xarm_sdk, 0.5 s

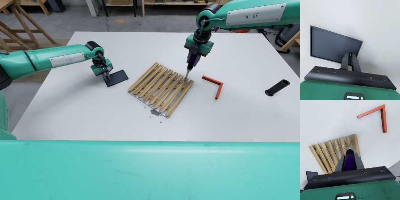R 613 -214 183, 0 0 -100, -64 -77 0, 29. L 642 284 19, 0 0 -100, -59 81 0, 11. Base. Camera 124 1 606, 52 0 -86, 1 -100 0
right.set_servo_cartesian([613.1, -213.5, 182.5, 179.8, 0.1, -40.0])
right.set_gripper_position(226)
left.set_servo_cartesian([642.4, 284.4, 19.0, -180.0, 0.1, -144.0])
left.set_gripper_position(84)
base.move(0.0, 0.0, 0.0)

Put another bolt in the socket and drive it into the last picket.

right.set_servo_cartesian([613.0, -213.5, 183.3, 179.8, 0.0, -39.9])
right.set_gripper_position(0)
left.set_servo_cartesian([644.5, 284.9, 13.5, -180.0, 0.0, -150.3])
